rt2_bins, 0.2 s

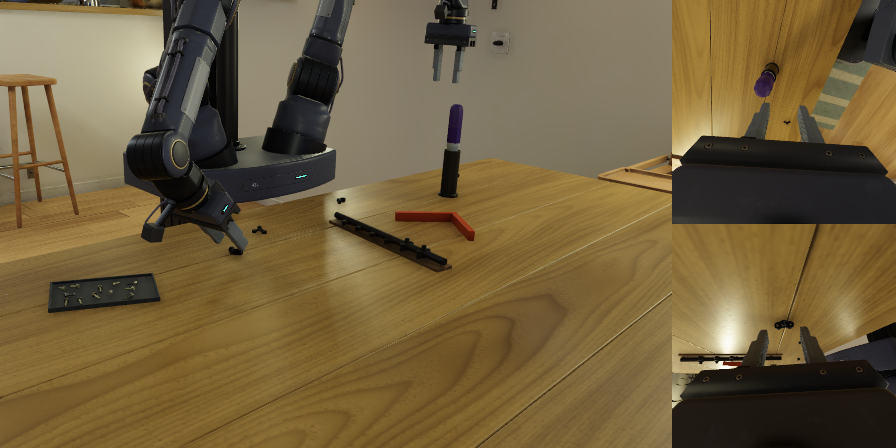R 421 -337 33, -12 66 -74, -98 -19 0, 43. L 372 339 282, -1 -1 -100, -98 -18 1, 38. Base. Camera 1264 -976 397, -65 70 -30, 72 69 5

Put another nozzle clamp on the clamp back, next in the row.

0 126 134 122 128 128 128 167 128 128 128 128 128 128 166 128 128 128
